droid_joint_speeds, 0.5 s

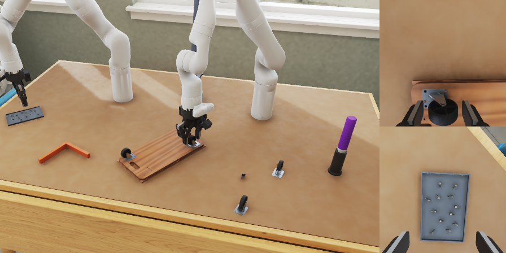R joints -42 34 20 107 -17 41 26, 306 -686 86, 0 0 -100, -71 -71 0, 85. L joints 52 35 17 115 -16 33 -78, 371 77 58, 1 1 -100, 81 -58 1, 54. Camera 1430 303 868, -80 -18 -57, -22 98 0

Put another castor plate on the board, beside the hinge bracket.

[0.00, 0.00, 0.00, 0.00, 0.00, 0.00, 0.00, 0.00, 0.02, -0.04, 0.02, -0.01, 0.02, 0.06, -0.02, 0.37]
